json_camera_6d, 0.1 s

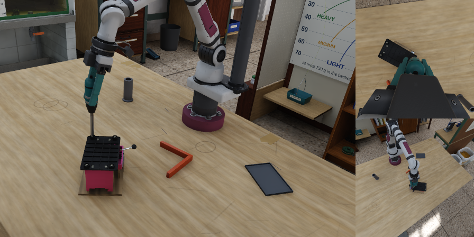R -251 -58 1006, -33 88 35, -50 -47 72, 36. Camera 699, 9 -87 -49
{"arm": {"position": [-0.251, -0.058, 1.006], "rotation": [-0.800, -0.060, -0.597, -0.504, -0.473, 0.723], "gripper": 0.036}}

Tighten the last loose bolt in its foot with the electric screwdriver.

{"arm": {"position": [-0.251, -0.055, 1.008], "rotation": [-0.802, -0.055, -0.594, -0.505, -0.468, 0.725], "gripper": 0.001}}
